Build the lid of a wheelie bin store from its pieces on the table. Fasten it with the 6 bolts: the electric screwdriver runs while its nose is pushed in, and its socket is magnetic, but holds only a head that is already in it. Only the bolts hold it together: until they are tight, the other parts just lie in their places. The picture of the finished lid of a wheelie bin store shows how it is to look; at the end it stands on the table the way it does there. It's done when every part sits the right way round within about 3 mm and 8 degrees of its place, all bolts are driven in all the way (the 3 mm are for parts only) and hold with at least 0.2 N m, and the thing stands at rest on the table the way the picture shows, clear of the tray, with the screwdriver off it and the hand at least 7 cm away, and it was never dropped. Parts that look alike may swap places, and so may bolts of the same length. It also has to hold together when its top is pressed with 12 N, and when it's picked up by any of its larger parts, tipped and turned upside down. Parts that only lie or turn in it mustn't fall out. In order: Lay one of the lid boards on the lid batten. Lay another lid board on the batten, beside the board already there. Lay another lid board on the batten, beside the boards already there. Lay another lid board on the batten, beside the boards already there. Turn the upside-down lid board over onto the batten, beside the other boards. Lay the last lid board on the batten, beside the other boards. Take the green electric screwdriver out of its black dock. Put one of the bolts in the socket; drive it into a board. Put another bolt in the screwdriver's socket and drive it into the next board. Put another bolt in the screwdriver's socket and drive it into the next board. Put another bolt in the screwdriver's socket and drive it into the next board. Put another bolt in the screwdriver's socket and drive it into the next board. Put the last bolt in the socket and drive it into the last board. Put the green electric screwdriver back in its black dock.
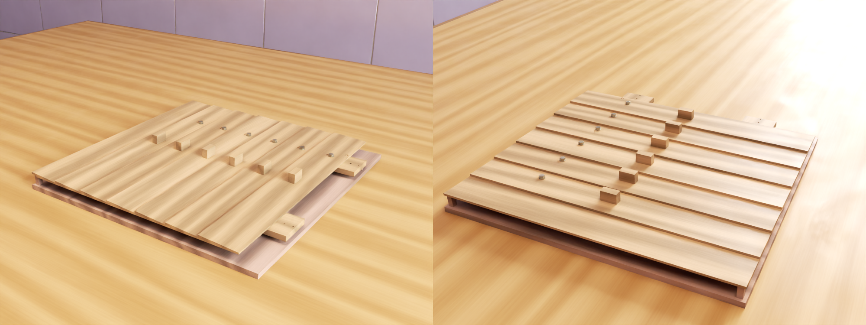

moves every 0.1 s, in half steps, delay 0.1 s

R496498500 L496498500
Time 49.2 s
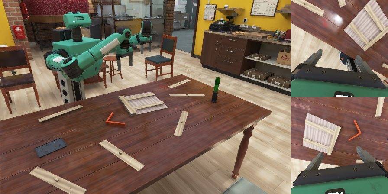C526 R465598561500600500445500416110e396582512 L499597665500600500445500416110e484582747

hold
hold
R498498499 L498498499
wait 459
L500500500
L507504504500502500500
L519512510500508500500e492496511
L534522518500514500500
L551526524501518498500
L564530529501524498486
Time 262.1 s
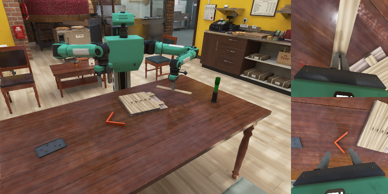C526 R434619538500600500564500577060e353575582 L551663622500600500444500417007e606604695

L401504473499550502500
R498498504 L406510473499544502500e467510408
L414516475500538500500
L422518477500534500500
L434522479500526500500
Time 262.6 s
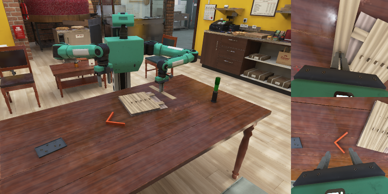C526 R434619538500600500564500577060e353576582 L527666614500600500416500446007e598607672

L448526484499518502500
L461526488499512502500
L474524493
L485518499500502500500
L493508501
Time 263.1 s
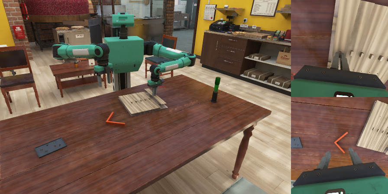C526 R434619538500600500564500577060e353576582 L516673610500600500410500457007e592612663

hold
L499500502
hold
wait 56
L499502502
L500508500
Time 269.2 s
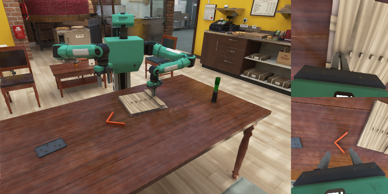C526 R434619538500600500564500577060e353576582 L516674610500600500410500457007e592612663

L503514499
L502514501
L502510501
L502506501
L502504501
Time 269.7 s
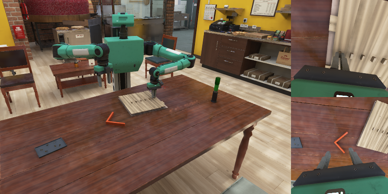C526 R434619538500600500564500577060e353576582 L516677610500600500410500457007e592614663

L501502503
L500500504
L497500505
hold
L496498503
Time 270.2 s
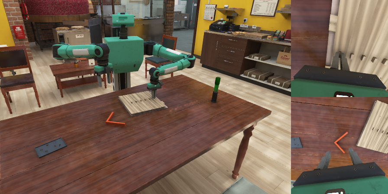C526 R434619538500600500564500577060e353576582 L516677610500600500410500457007e592614663

L496498500
L499498497
L501500498
L502502501
L502504501
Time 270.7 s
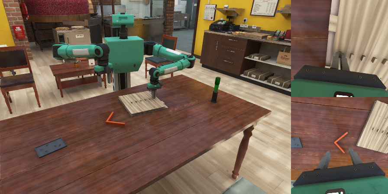C526 R434618538500600500564500577060e353576582 L516677610500600501410500457007e592614663

L501506503
hold
L501502503
L501498503
hold
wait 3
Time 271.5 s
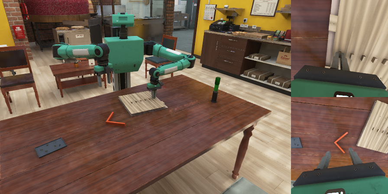C526 R434619538500600500564500577060e353576582 L516678610500600500410500457007e592614663

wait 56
L499500502500500500515
hold
hold
hold
L501494503
L502488501
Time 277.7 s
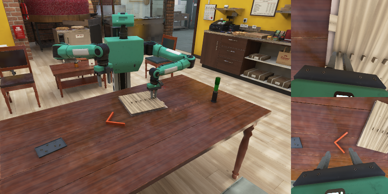C526 R434619538500600500564500577060e353576582 L516678610500600500410500457022e592614663

L503478499
L503464499
L506446501500498500500
L517430502500494500500
L530420502500490500504e516456517
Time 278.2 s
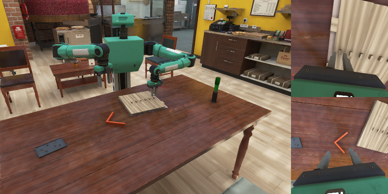C526 R434619538500600500564500577060e353576582 L517669610500600500410500456022e593609664

L544416503500486500500
L555414502500484500507
L569416502500480500500
L579418501500478500510
L586428500500476500500
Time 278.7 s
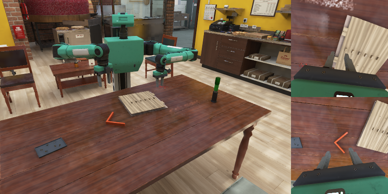C526 R434619538500600500564500577060e353576582 L531647610499600500417499444042e600598676

L591438498501476498509
L594446497501474498500e519476550
Re506500497 L596450498500472500508
L598454499500472500500e514486546
L598458499499474497504
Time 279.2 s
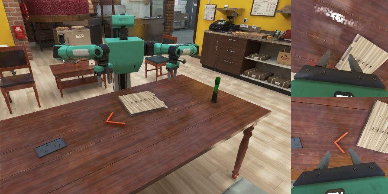C526 R434618538500600500564500577060e353576582 L556632610499600500433499426060e604592690

L598470497501474498500
L596470494500472500500
L597476497500472500500
L600478498499472497500e505492521
L604480500499474497500
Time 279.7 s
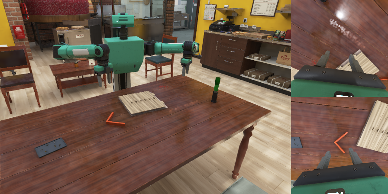C526 R434618538500600500564500577060e353577582 L581625610499600500453500412064e606592698

L605484499499474497500
L607486498500474500500
L607486498500474500500
L606490499499476497500
L603496498499478497500e497492489
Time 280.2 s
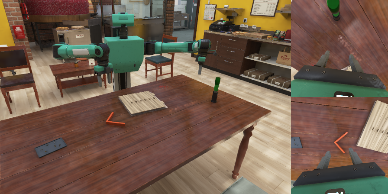C526 R434619538500600500564500577060e353576582 L610621610499600500475500403064e607591700

L598498497499482497500
L591500498499484497500
L580504499499488497500
L566508499501492498500
L551510497500496500500
